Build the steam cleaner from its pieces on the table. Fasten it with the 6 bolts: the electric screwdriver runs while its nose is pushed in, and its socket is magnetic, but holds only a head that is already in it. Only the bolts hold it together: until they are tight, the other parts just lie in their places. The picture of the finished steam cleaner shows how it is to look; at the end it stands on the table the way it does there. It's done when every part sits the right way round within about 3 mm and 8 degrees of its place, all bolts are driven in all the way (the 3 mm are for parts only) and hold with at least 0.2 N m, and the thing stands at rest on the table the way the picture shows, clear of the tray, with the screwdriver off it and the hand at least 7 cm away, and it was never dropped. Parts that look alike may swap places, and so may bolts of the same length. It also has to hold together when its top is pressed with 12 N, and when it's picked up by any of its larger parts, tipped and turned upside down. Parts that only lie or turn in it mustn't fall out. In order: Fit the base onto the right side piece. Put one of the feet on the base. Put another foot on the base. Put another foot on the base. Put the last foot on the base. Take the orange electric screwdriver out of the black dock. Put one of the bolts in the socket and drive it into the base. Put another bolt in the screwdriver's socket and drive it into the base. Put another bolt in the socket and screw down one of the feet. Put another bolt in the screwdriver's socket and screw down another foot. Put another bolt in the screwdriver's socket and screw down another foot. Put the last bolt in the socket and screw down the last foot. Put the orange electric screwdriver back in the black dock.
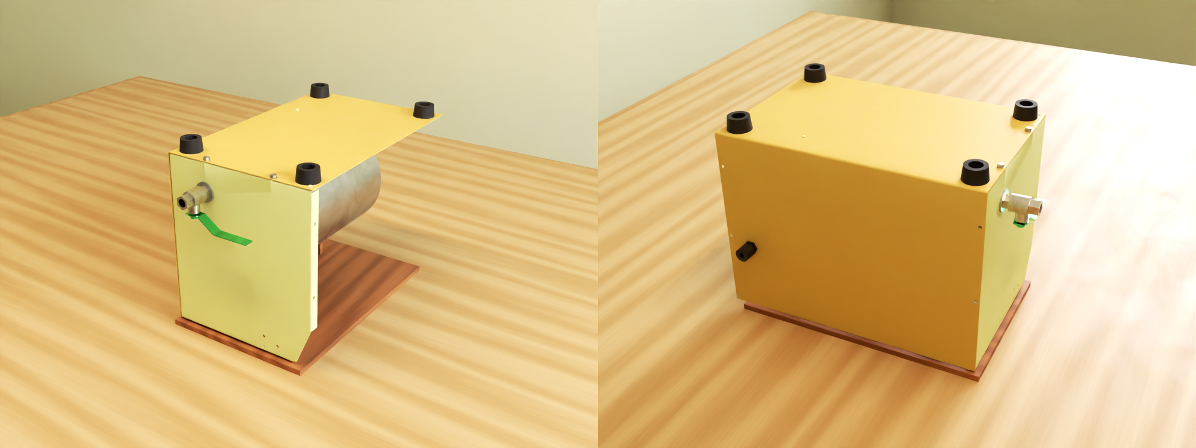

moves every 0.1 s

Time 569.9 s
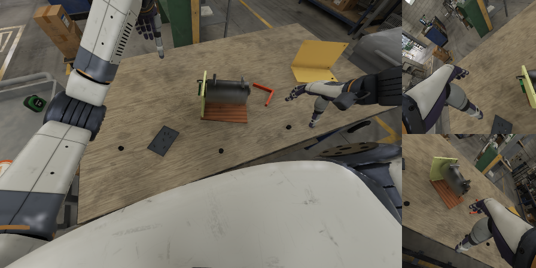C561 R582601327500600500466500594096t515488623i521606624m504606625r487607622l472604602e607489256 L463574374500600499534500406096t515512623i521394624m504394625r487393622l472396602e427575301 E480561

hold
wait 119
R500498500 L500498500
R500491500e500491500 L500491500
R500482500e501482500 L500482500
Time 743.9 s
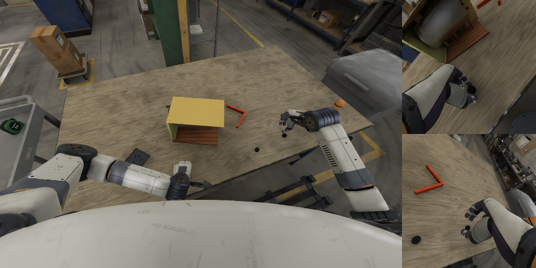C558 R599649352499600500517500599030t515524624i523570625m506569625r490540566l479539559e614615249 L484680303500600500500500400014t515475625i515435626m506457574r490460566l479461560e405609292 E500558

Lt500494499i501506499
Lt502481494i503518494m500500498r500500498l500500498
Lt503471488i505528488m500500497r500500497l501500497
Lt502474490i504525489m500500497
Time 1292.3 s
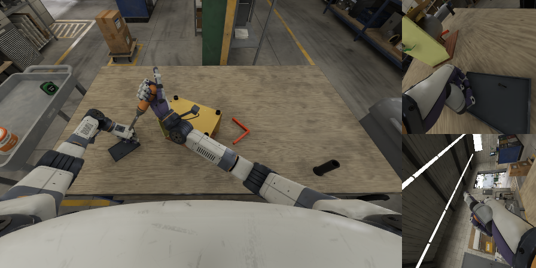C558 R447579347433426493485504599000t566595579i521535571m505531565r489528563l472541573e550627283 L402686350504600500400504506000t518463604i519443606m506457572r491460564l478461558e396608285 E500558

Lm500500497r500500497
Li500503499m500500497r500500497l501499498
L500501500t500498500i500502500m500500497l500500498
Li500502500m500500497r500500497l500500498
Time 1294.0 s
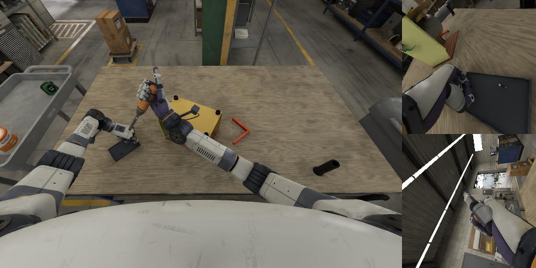C558 R447579347433426493485504599000t566595579i521535571m505531565r489528563l472541573e550627283 L402686350505600500400505506000t518459605i519446606m506455563r490457556l478458551e396608286 E500558

Le511511499
hold
L500502500
L500500500t500497499
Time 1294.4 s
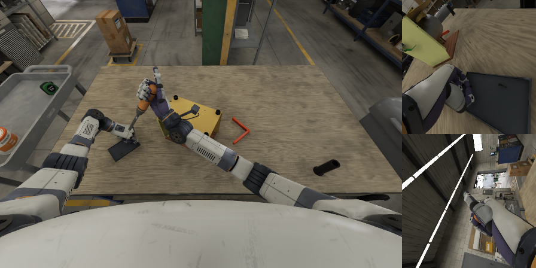C558 R447579347433426493485504599000t566595579i521535571m505531565r489528563l472541573e549627283 L402685350505600500400505506000t518459605i519446606m506455563r490457556l478458551e399610285 E500558

L500497499
L500494499
L500490501i500502499
L501486504i500503499m500500501r500500501
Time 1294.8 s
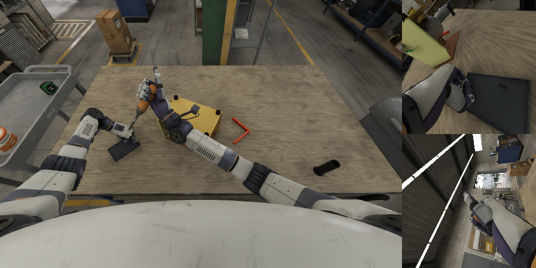C558 R447579347433426493485504599000t566595579i521535571m505531565r489528563l472541573e550627283 L402683350504600499400504506000t518459605i519446607m506455563r490457556l478458551e398610284 E500558

L500482508t501496498i501504498
L500478512
L500481511m500500499r499500499
L500490507
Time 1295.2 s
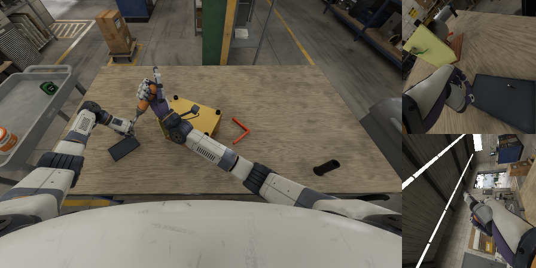C558 R447579347433426493485504599000t566595579i521535571m505531565r489528563l472541573e550627283 L402675354504600500400504506000t518459605i519447607m506455564r490457557l478458551e397608286 E500558

hold
hold
hold
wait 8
Lt500496499
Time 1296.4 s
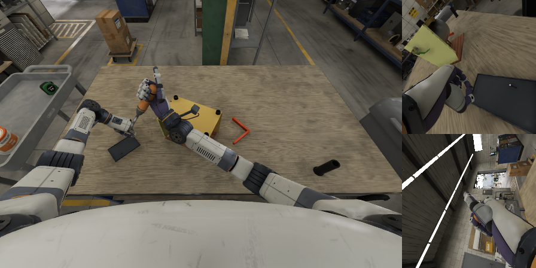C558 R447579347433426493485504599000t566595579i521535571m505531565r489528563l472541573e550627283 L402675354504600500400504506000t518459605i519447607m506455563r489457556l478458551e397608286 E500558

hold
hold
hold
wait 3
Lt501496498
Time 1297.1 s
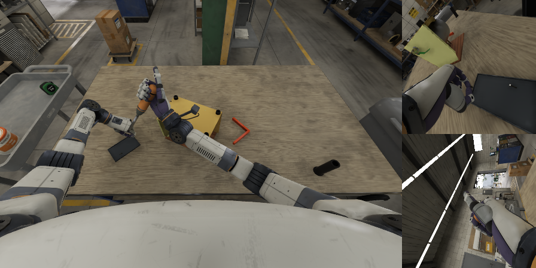C558 R447579347433426493485504599000t566595579i521535571m505531565r489528563l472541573e550627283 L402675354504600500400504506000t518459606i519446607m506455563r489457556l478458551e397608286 E500558

hold
hold
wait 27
R500498500 L501496497499501501500
R502497502499500501500 L502489490498502502500
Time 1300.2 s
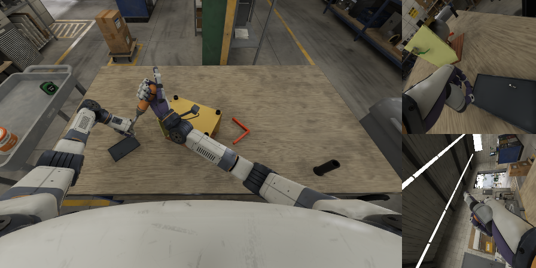C558 R447579347433426493485504599000t566595579i521535571m505531565r489528563l472541573e550627283 L402675354504600499400504507000t518459606i519446607m506455563r489457556l478458551e397608286 E500558

R503495503 L504481481496504502500
R504494503 L506473472494506503500
R504492504500500501500 L507467466492506504500
R506492506 L508464465491506505500e478495476
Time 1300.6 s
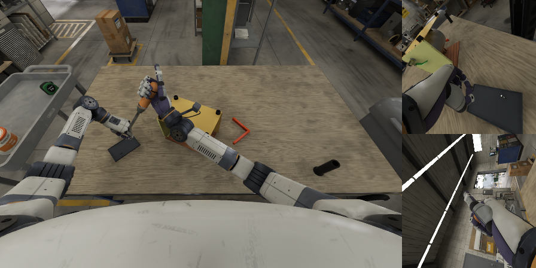C558 R449577348434426493484505599000t566595579i521535571m505531565r489528563l472541573e550627284 L404665344499600492401500513000t518459606i519446607m506455563r489457556l478458551e391609277 E500558

R506491507499500502500 L509462465489505505500e473485481
R507491508 L510461466488503505500e470474487
R508490508499500502500 L512459467486501505500e470468491
R510490509 L513458470485498505500e474465497
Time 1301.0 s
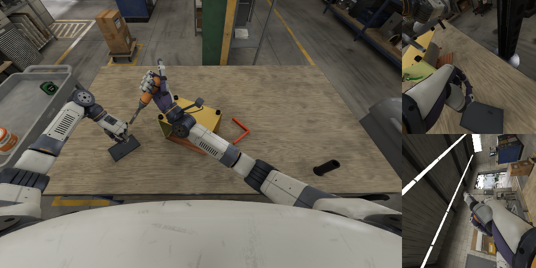C558 R452574351435424494484505599000t566595579i521535571m505531565r489528563l472541573e551626285 L408649330490597477402495519000t518459606i519446607m506455563r489457556l478458551e380601270 E500558

R510491509499500502500 L514460474484496506500e479467503
R510489510499500502500 L515461479483494506500t501497498e485469506
R509490510499500502500 L515465484483492505500e490474509
R510489510499500502500 L514467489484490505500
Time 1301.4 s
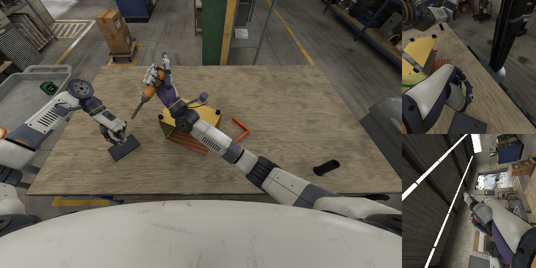C558 R456570355437422495484506599000t566595579i521535571m505531565r489528563l472541573e553624287 L414634320485589456401490514000t518459606i519447607m506455563r489457556l478458551e373589272 E500558

R510491511499500502500 L513471492485489505500e498487509
R510491511499500502500 L512475495486489505500e499488509
R510491512499501502500 L511479498486488505500
R510492511499500502500 L511482501487488505500
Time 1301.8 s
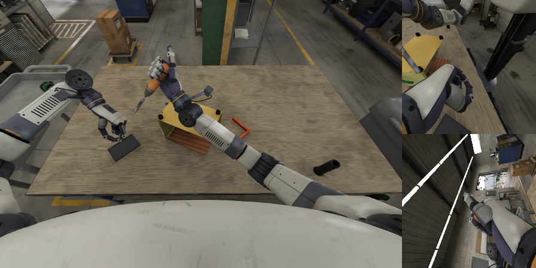C558 R460566360439421496484507599000t566595579i521535571m505531565r489528563l472541573e554623290 L419623317487577438401484501000t519459606i519447607m506455563r489457556l478458551e372584275 E500558

R510492511498500502500 L511483503487487505500
R510493511498500502500 L510484505488486505500e503496508
R511493510499500503500 L510486507488486504500
R512494511499500503500 L509487509489486504500
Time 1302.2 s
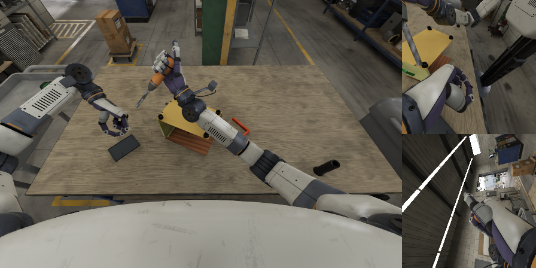C558 R464564364442419497484508598000t566595579i521535571m505531565r489528563l472541573e556621292 L423616318496565424404477486000t519459606i519447607m506455563r489457556l478458551e374583278 E500558

R513496512499500502500 L509489510489486504500
R513496513499500502500 L509490511490485504500
R512495513499500502500 L509492511490485503500
R511496512498500503500 L508494512490485503500
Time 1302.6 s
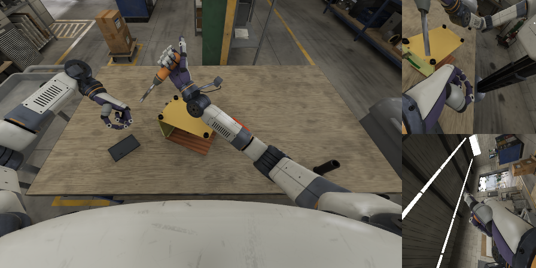C558 R469562369444417498483509598000t566595579i521535571m505531565r489528563l472541573e559619295 L427612322509553416410469471000t519459606i519447607m506455563r489457556l478458551e375583281 E500558

R511497511 L507494513490485503500
R511498511499500503500 L507495514491484503500
R511498512499500503500 L507497515491484503500
R511499511 L506498515491484502500
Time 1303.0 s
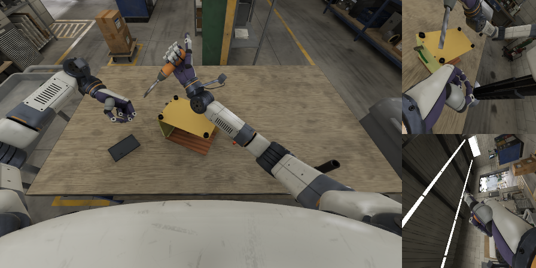C558 R474562374447415499483510598000t566595579i521535571m505531565r489528563l472541573e561617297 L431609328525542413419461457000t519459606i519447607m506455563r489457556l478458551e376584282 E500558

R511499511499500502500 L506499515492483502500
R509500510499501502500 L505500515493483502500
R508501509499500502500 L505501516493483502500
R508502508499500502500 L504501517493483501500
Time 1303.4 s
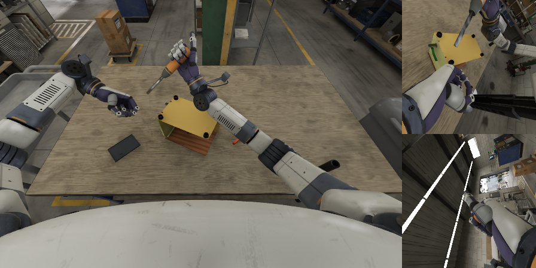C558 R478562378449414501483511598000t566595579i521535571m505531565r489528563l472541573e563615299 L434609335544534417431453444000t519459606i519447607m506455563r489457556l478458551e376584282 E500558

R509502508499500502500 L504503517493483501500
R508501508499500502500 L504504517494483501500
R507501508 L504506518495482500500
R504503506499500501500 L503507519496482500500
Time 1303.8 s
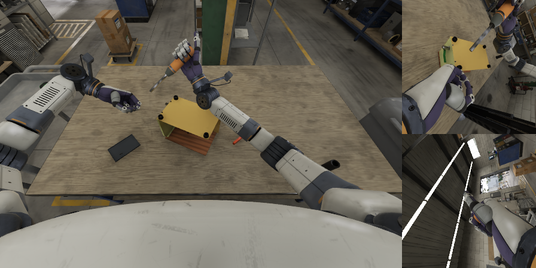C558 R481563382451413501483511598000t566595579i521535571m505531565r489528563l472541573e564613300 L436610342563527427446447434000t519459606i519447607m506455563r489457556l478458551e376585281 E500558

R501505503499500501500 L502509519496481500500
R498504500 L501509519497482499500
R495503498 L501511519498482498500
R494503497 L501510519499483498500
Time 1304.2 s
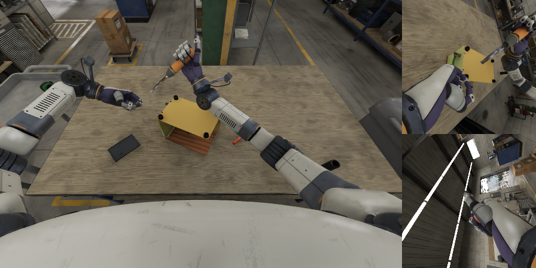C558 R481565382452412502483512598000t566595579i521535571m505531565r489528563l472541573e564613300 L438614351579523444463445425000t519459606i519447607m506455563r489457556l478458551e375587278 E500558

R494503497 L502509518499485499500
R495503497 L505505516500487499500
R496502498 L509500514500490499500
R496502498 L511495510
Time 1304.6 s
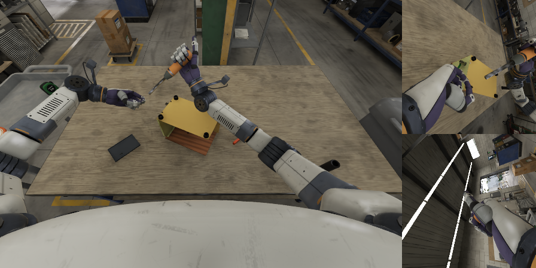C558 R479566382452412502483512598000t566595579i521535571m505531565r489528563l472541573e562614300 L440616358589521459476445420000t519459606i519447607m506455563r489457556l478458551e376589277 E500558

R497501499 L511493507500498500500
L507495503500499500500
hold
hold
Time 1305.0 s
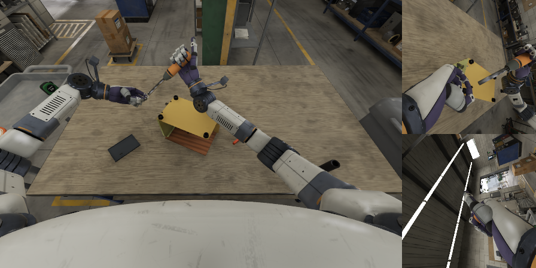C558 R478567381452412502483512598000t566595579i521535571m505531565r489528563l472541573e562614300 L443614360589521461478445420000t519459606i519447607m506455563r489457556l478458551e376589278 E500558

L499500499
hold
hold
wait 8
L500500500501499501500
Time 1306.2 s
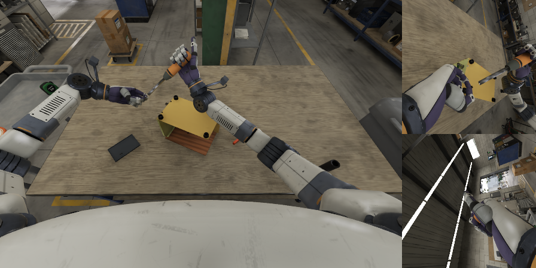C558 R478567381452412502483512598000t566595579i521535571m505531565r489528563l472541573e562614300 L442614360590521461478445420000t519459606i519447607m506455563r489457556l478458551e376589278 E500558

L501499500505496503500
L501498500509494504500t500497499
L500497499511492506500
L500498499512491506500
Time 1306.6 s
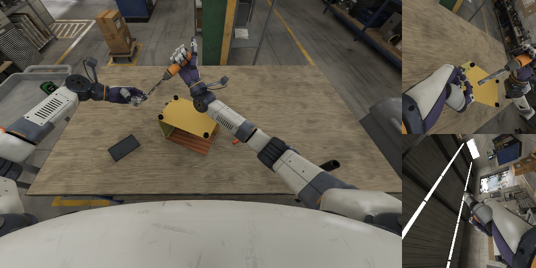C558 R478567381452412502483512598000t566595579i521535571m505531565r489528563l472541573e562614300 L443614361591529469486452413000t519459606i519447607m506455563r489457556l478458551e373587274 E500558

L500497500513490507500i501504497
L501498500513490506500
L501497499512491506500
L502498499510493505500
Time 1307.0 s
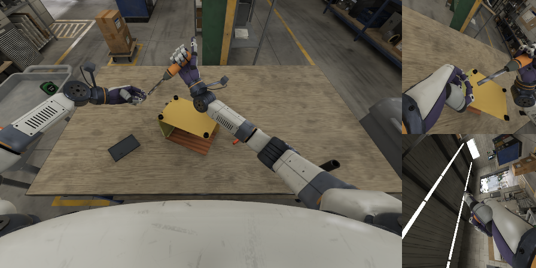C558 R478567381452412502483512598000t566595579i521535571m505531565r489528563l472541573e562614300 L443614362590541488502467406000t519459606i520447607m506455563r489457556l478458551e369584267 E500558

L502497499508494504500e493489492
L501498499507494503500
L500499499505496502500
L500500499504497502500
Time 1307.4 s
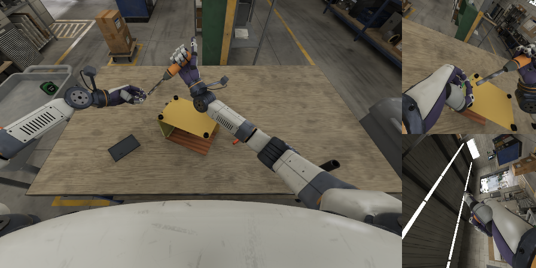C558 R478567381452412502483512598000t566595579i521535571m505531565r489528563l472541573e562614300 L443613362589546499511477403000t519459606i520447607m506455563r489457556l478458551e366580264 E500558

hold
hold
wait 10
Lt501497499
hold
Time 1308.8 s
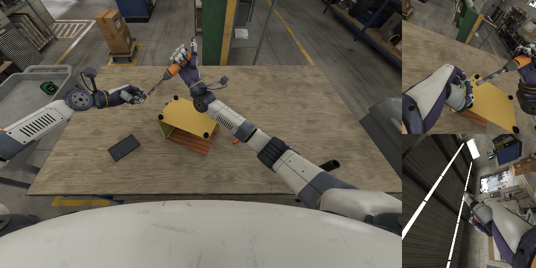C558 R478567381452412502483512598000t566595579i521535571m505531565r489528563l472541573e562614300 L443613362588547501512479403000t519459606i520447607m506455563r489457556l478458551e366580264 E500558

hold
hold
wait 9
L502498501
L505495502500501501500
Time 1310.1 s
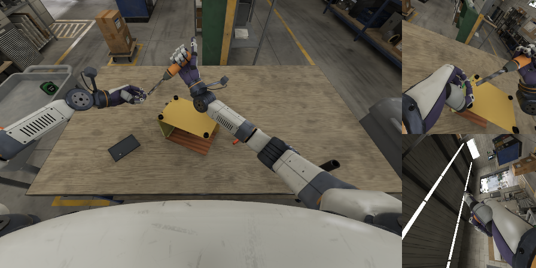C558 R478567381452412502483512598000t566595579i521535571m505531565r489528563l472541573e562614300 L444613362588547501512479403000t519459606i520447607m506455563r489457556l478458551e366580264 E500558

L507494502
L506495502
L504497501
L502497501
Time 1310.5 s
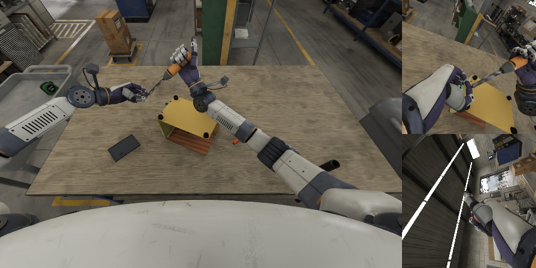C558 R478567381452412502483512598000t566595579i521535571m505531565r489528563l472541573e562614300 L446611363588548500512479403000t519459606i520447607m506455563r489457556l478458551e367580265 E500558

L502498501
L502499501
L503501501
hold
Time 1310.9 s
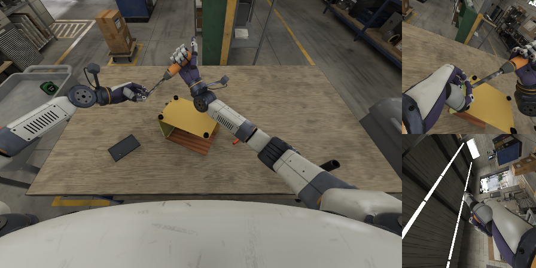C558 R478567381452412502483512598000t566595579i521535571m505531565r489528563l472541573e562614300 L446611363588548500512479403000t518459606i520447607m506455563r489457556l478458551e367581266 E500558

L502501500
L501500500
hold
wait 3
Lt502496498
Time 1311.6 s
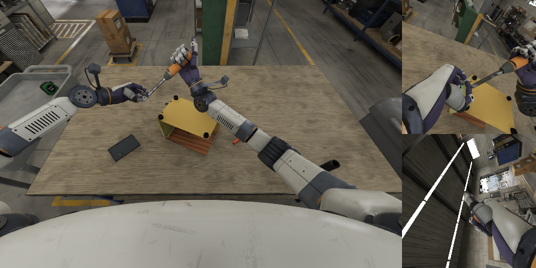C558 R478567381451413502483511598000t566595579i521535571m505531565r489528563l472541573e562614300 L446612363588548500512479403000t518459606i520447607m506455563r489457556l478458551e367581266 E500558

L500499500504497502500i500505496
L500500500510492505500
L501499499513490507500
Ri500501495 L502498498513490508500t502495498i501505497e499508490
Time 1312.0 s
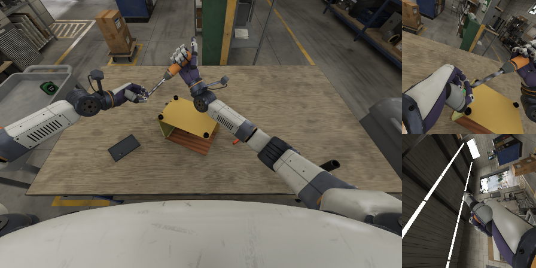C558 R478567381451413501483511598000t566595579i521535571m505531565r489528563l472541573e562614300 L446612364583553515522492403000t518459605i519447607m506455563r489457556l478458551e366579264 E500558

L502498498512489510500
L502499499512487510500e509531488
L501498500513486510500
L501498500513486510500
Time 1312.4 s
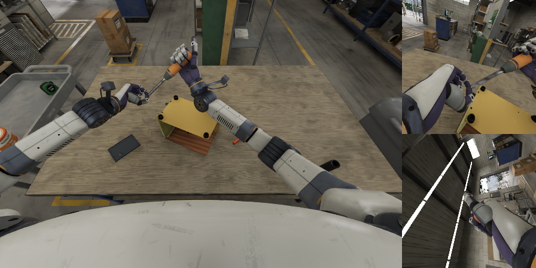C558 R478567381451413501483511598000t566595579i521535571m505530565r489528563l472541573e562614300 L446612364571560538538513408000t518459606i519447607m506455563r489457556l478458551e368589259 E500558

L501498499514486510500
L501499499515487508500
L501500500516488507500
L501500500515488507500
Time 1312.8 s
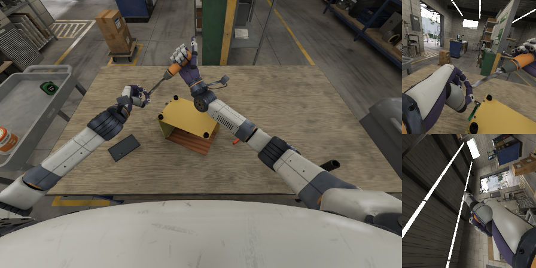C558 R478567381451413501483511598000t566595579i521535571m505530565r489528563l472541573e562614300 L445611365556557560550535421000t518459606i519447607m506455563r489457556l478458551e376604254 E500558

L501499499515488507500t501497499i501503499m500500501r500500501
L501499499516488507500m500500502r500500502l501501501
L501500499516488507500t500496498m500500503r500501502l501501502e539537483
L501501499516488507500t500495497i500503499m500500502
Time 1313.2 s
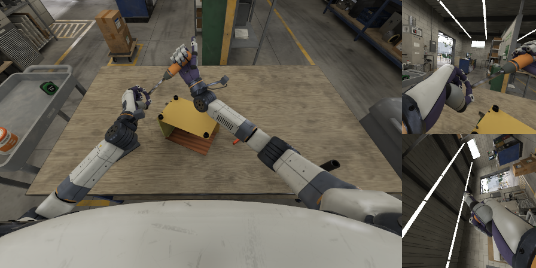C558 R478567382451413501483511598000t566595579i521535571m505530565r489528563l472541573e562614300 L445610365540546579557555439000t518459606i520448607m506455565r490458558l479459552e390620248 E500558

L501501499515488507500m501500500r500500499l500499500
L502502499513486507500t500494497i500504498m500500499
L501501500513484507500m500500498r500499498l500499499e547526491
L501501500513484507500l500500499
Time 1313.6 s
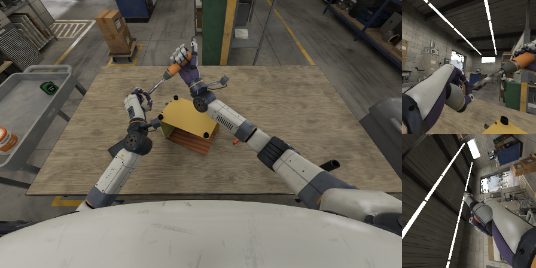C558 R478567381452412501483511598000t566595579i521535571m505530565r489528563l472541573e562614300 L445610365520533592560570462000t518458606i519448607m507455564r490457557l478458552e407631242 E500558

L502501499509485505500
L502501498502486502500
L502500499495486499500
L502499499492486498500e528508509
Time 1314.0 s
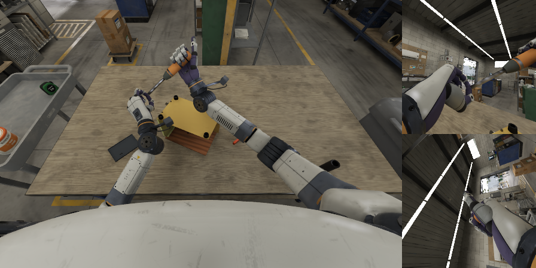C558 R478567381452412502483511598000t566595579i521535571m505530565r489528563l472541573e562614300 L444610365501532595564572475000t518458606i519448607m507455563r490457556l478458551e421636242 E500558

R500499499499500501500 L502500499493489498500t501496498i501503499
L501500500495494499500t500497498m500500501r500500501l501501501e508502507
Lm500500502r500501502l501501502
Lm500500503
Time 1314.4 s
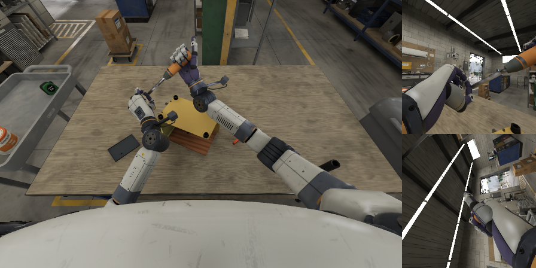C558 R478567381452412502483511598000t566595579i521535571m505530565r489528563l472541573e562614300 L444610365495537593567570476000t518458606i520448607m507455565r490458558l478459553e425637245 E500558

L501501500t500496498r500501502
Li500503498m500500501r500500501
Lt500495497i500504498m500500499r500499499
Lt501494497m500500498r500499498l500499499
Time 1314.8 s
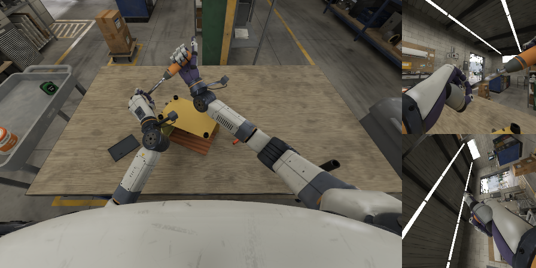C558 R478567381452412502483511598000t566595579i521535571m505530565r489528563l472541573e562614300 L444610365495537593567570476000t517458606i519448607m507455566r490458558l478459553e425637245 E500558

Li501505498m500500498r500499498l500499498
Lm500500498
Lt501495497i501504498r500499499
hold
L500501500r500500499
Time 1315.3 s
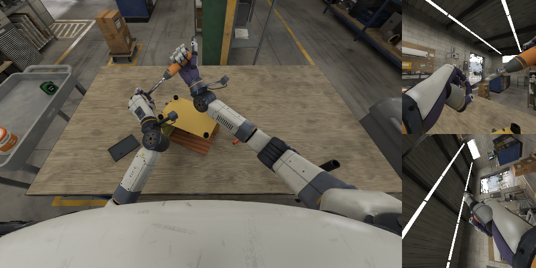C558 R478567381452412502483511598000t566595579i521535571m505530565r489528563l472541573e562614300 L444610365495537593567570476000t518458606i520448607m507455563r490457557l478458551e425637245 E500558

L499502500500500500500i500503498
L497502499t500496498r500501500
L496503498m500500501l501500501
L496504498i501503499r500500501
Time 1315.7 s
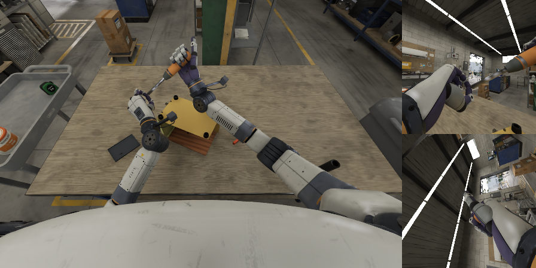C558 R478567381452412502483511598000t566595579i521535571m505530565r489528563l472541573e561614299 L444610364495537593567570476000t517458606i519448607m507455563r490457556l478458551e425637244 E500558

R500499500 L496504498m500500502r500500501
L496504498r500500501l500501501
L496503498
L502498500
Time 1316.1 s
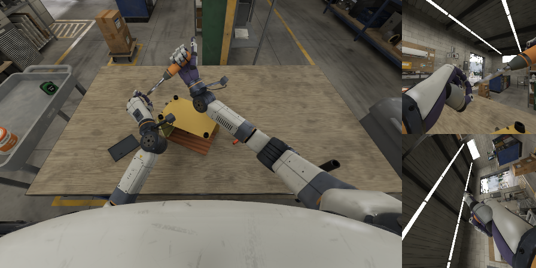C558 R478567381452412502483511598000t566595579i521535571m505530565r489528563l472541573e561614299 L442612363495537593567570476000t517458607i520448608m507455565r490458558l478459553e424637243 E500558

L503497501
hold
Lr500500501
hold
Lm500500501
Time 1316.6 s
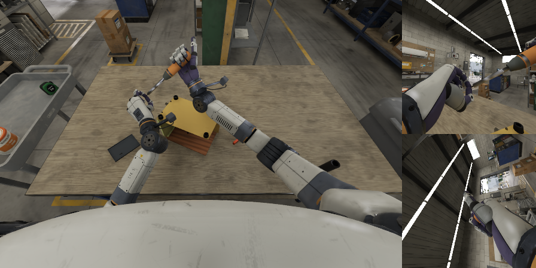C558 R478567381452412502483511598000t566595579i521535571m505530565r489528563l472541573e561614299 L443611364495537593567570476000t517458607i520448608m507455565r490458559l478459553e424637243 E500558

hold
hold
hold
hold
hold
hold
hold
hold
Ll500500501
hold
hold
hold
Ll501500500
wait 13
R504496501 L498503497499502501500
